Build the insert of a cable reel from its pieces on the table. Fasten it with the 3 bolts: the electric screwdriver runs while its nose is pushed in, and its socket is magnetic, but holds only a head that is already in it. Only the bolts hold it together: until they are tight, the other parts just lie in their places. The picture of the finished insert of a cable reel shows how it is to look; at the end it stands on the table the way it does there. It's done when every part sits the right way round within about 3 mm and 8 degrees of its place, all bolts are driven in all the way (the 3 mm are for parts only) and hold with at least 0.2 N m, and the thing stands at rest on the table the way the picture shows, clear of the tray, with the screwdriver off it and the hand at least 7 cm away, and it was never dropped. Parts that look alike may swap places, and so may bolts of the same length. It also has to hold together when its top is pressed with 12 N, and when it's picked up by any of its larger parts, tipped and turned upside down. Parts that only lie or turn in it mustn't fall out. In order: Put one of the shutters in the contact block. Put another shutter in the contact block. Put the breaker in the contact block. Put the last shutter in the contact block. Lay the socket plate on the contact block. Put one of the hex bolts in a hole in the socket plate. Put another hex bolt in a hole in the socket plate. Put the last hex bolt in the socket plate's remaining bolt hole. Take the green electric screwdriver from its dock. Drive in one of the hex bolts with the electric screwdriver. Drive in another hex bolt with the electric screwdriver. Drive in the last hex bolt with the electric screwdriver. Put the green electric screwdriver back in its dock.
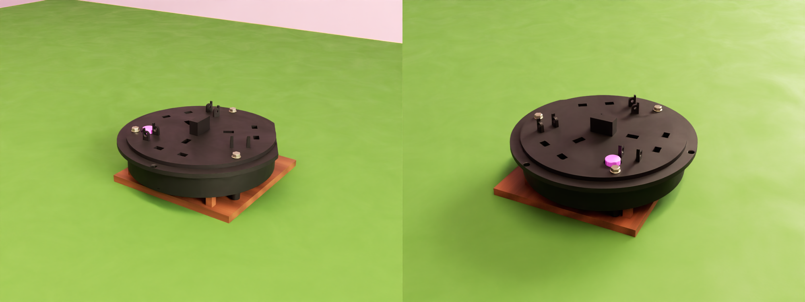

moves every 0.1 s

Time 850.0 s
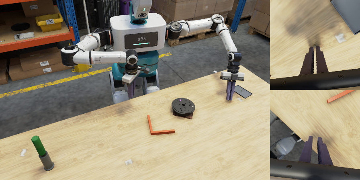C541 R495708477499600503454502411015e420637471 L649731490496587451600500491007e638645592

L500507496
L500504498
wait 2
L500502499500500500493
hold
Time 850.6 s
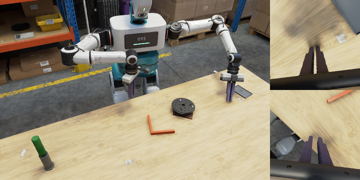C541 R495708477499600503454502411015e420637471 L649732489496587451600500491007e638646591

hold
hold
hold
hold
hold
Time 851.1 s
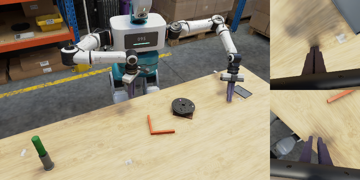C541 R495708477499600503454502411015e420637471 L649732489496587451600500491002e638646591

hold
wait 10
R502500500500500499497 L500501500
R507498499500499497507 L500498500
R515494497500499494500 L499494500500502500500
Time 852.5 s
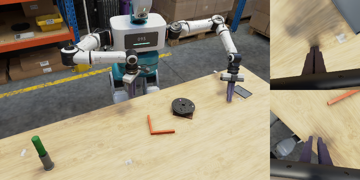C541 R497708477502600502455503411012e420637471 L649731489495587451600500491002e638646591

R527489496499498489500 L495489499501506498500
R538486494498497484500 L491487497501513496500
R547482493498496481500e502502499 L484487494502524493500
R552479492497495479500 L477487493502533490500
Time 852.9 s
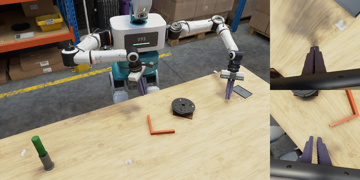C541 R514701474526597500461511408012e421638471 L644726487490589455593492464002e638646590

R554478492496495477500 L472488493501538489500
R553478492496496477500 L470490493501541489500
R552479491496496477500 L469492492500545490500
R551480490496496478500 L468492491498547491500
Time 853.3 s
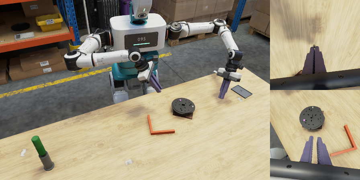C541 R537691470556583498472516405012e424643469 L630721484479591465550480416002e640649583

R547485492496497481500 L469492491496546492500e503503478
R540491495497498485500 L470492492495544493500
R531500497498499490500 L469492493494545494500
R522507498499500494500 L467491493493547495500
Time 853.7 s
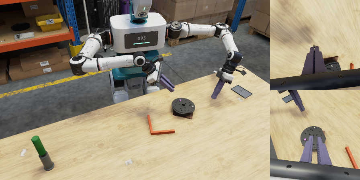C541 R553689468571571497478517404012e430648468 L617718481468592477483470406002e641651574

R513507499 L468491492492546497500e501504474
R507506499 L470493492491544498500
L469492492489545499500
L467491492487546501500
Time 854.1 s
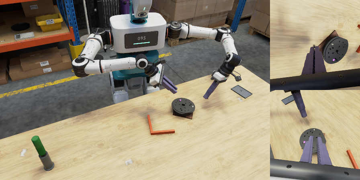C541 R556691468572570496478517404012e433650467 L603714478458590489427460444002e641653562

L467490492486546503500
R500500500 L468490492485546504500e495504471
L469491493485544505500
L470490493484542506500
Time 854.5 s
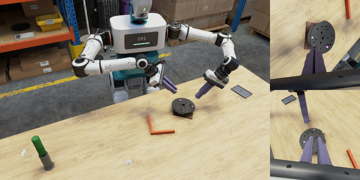C541 R556691468572570496478517404012e433651467 L589710475449586501415449511002e638656549

L469490493482542508500
L468491493481543509500
L469491492481541510500
L470490492481539511500
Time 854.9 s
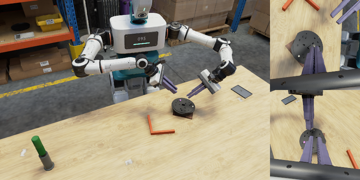C541 R556691468572570496478517404012e433651467 L575705472441580513449451571002e634659537

L470489493479539513500
L470489493478539515500
L472491493480534514500
L477493494484527512500
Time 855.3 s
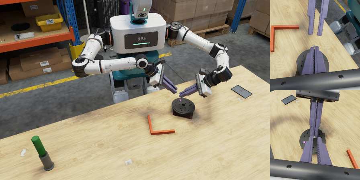C541 R556691468572570496478517404012e433651467 L562701469435572524505473596002e626663526

L484495496488519509500
L490497498492512506500
L495499499
L498500499499501500500
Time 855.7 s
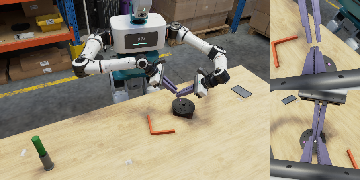C541 R556691468572570496478517404012e433651467 L558700468434570527521483596002e623665521

L500500500
L500500500500500500500
hold
L500500500
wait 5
R502503498
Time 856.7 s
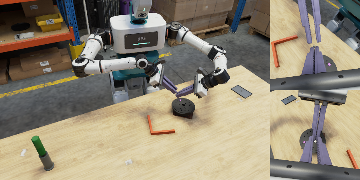C541 R556691468572570496478517404012e433651467 L558700468434570527521483596002e623665521

R504507497500499499500
R505508498
R505506499
R504503500
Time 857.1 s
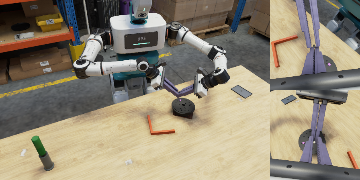C541 R558694467572569497479518404012e434653467 L558700468434570527521483596002e623665521

hold
hold
R499500500500500500488
hold
R500500500
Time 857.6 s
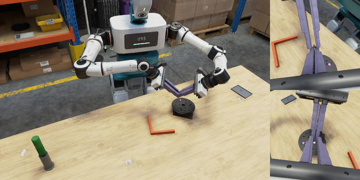C541 R558694467572569497479518404012e435653467 L558700468434570527521483596002e623665521

hold
hold
L500500500500501500500
hold
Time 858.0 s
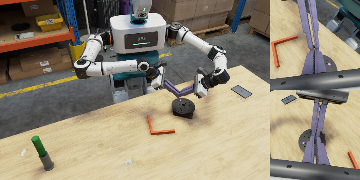C541 R558694467572569497479518404006e435653467 L558700468434570527521483596002e622665521

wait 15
L500500500500500500514
L500500500500500500507
hold
hold
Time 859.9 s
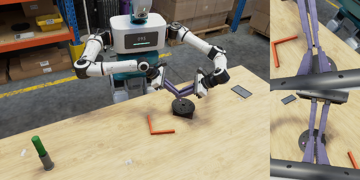C541 R558694467572569497479518404006e435653467 L558700468434570527522483596016e622665521

hold
hold
hold
R499500500 L504498499
R499500499 L508496498
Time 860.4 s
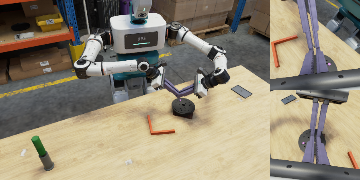C541 R558694467572569497479518404006e435653467 L559699468434570527522483596007e622665521

R500503498499501501500 L514494497501499500500
R502508496497502502500 L521494496502497499500
R507519493494502505500 L528496499506491495500e508489507
R511529491492503507500 L533500504511483491500
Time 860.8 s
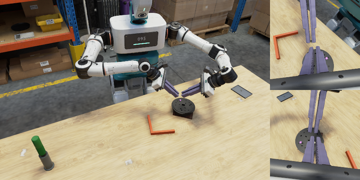C541 R559698465569572492477512404006e438653467 L568697467434571526515478596007e624662522

R512534491491503507500 L538506510517474488500
R511534491492503506500 L539511515521467485500
R508529494494502504500 L538512517522464484500
R504521497 L538511518522464485500
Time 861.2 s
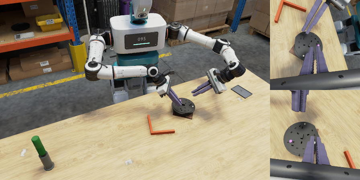C541 R564712461562576482472499404006e447656466 L585701472440578518465454581007e632658534

R500513499 L538510518521462487500
R499508500 L539510519521459487500
L540511520521457487500
R500501500 L540512519520457489500
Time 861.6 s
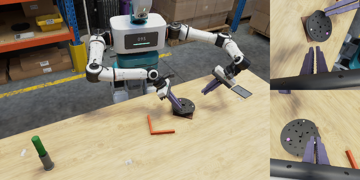C541 R564716461562576481472499404006e448658467 L602706480448585509419448527007e638655549

L540513518519456490500
L541512518518455491500
L540511517515456492500e504491530
L538511517514458493500
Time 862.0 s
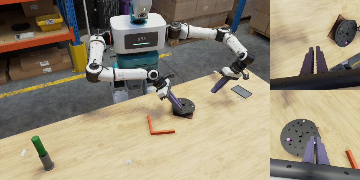C541 R564716461562576481472499404006e448658467 L620711488457590500419461457007e641652563

L539510517513457495500
L541511518513454496500
L541511519512452496500
L539511519510452497500
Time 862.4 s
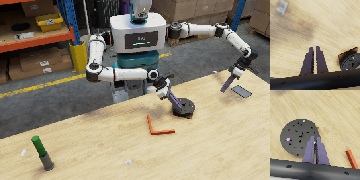C541 R564716461562576481472499404006e448658467 L638716496466594491465479409007e641650575

L538510517508454498500
L537510517507456500500
L538509517506454501500
L539509518506452502500
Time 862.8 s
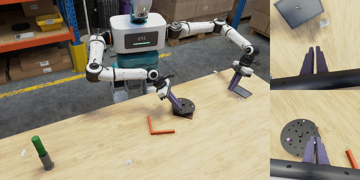C541 R564716461562576481472499404006e448658467 L654720503476595481533490406007e640648584

L539510518504452503500
L539510517503452504500
L535509516502457504500
L530507513500465503500e497500509
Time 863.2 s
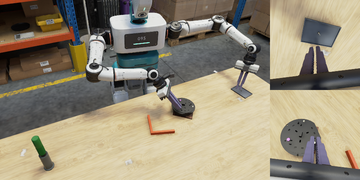C541 R564716461562576481472499404006e448658467 L671724510487595473586498450007e638645590

Re501497500 L522506509500474502500
L515504506500483502500e499501503
L507502503500492501500
L502501501500497500500
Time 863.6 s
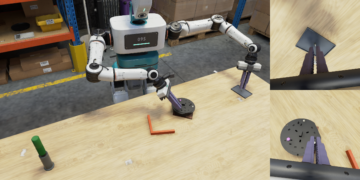C541 R564717461562576481472499404006e448658467 L678726513492595470597500476007e638646591

L500499500
hold
hold
L500500500
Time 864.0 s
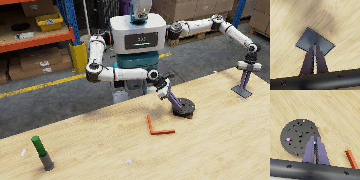C541 R564716461562576481472499404006e448658467 L678726513493595470597500477007e638646592

hold
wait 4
R500504500499500500500
R499509500
R499508501
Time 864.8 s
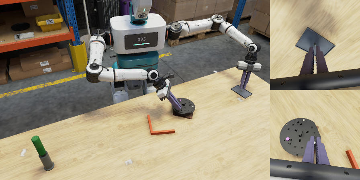C541 R564718461562576480472498404006e448659467 L678726513493595470597500477007e638646592

hold
hold
R500500500
hold
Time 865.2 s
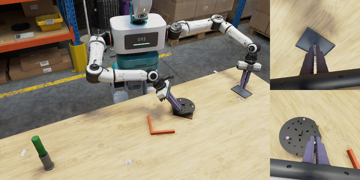C541 R564719461562576480472498404006e448660467 L678726513493595470597500477007e638646592

hold
hold
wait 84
R500501499
R500502499
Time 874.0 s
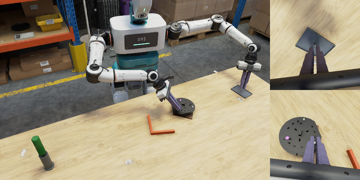C541 R564719461562576480472498404006e448660467 L678726513493595470597500477007e638646592

hold
R500501500500500500514
R500500500500500500506
hold
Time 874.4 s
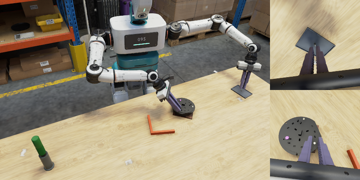C541 R564720461562576480472498404020e448660467 L678726513493595470597500477007e638646592

hold
hold
hold
R499499500 L500502499500501500500
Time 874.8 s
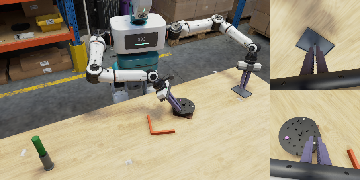C541 R564720461562576480472498404012e448660467 L678726513493595470597500476007e638646592

R497497501 L501505498
R495494501 L501508496500501500500
R493491502 L500510496500501500500
R492491502 L500510497500501500500
